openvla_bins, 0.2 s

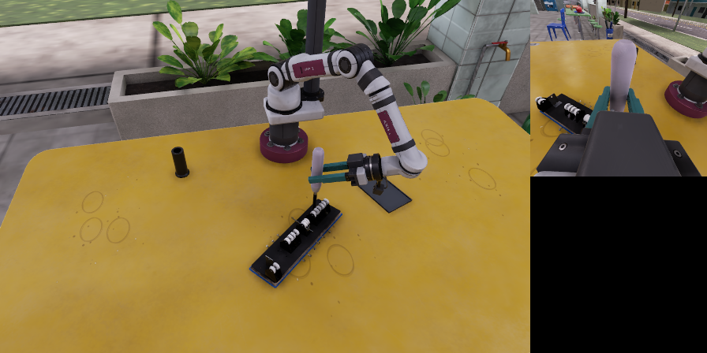R 131 -5 1020, -90 11 41, 25 -66 71, 30. Camera 860, -2 -73 -68

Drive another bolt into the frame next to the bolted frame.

129 130 129 128 128 128 0
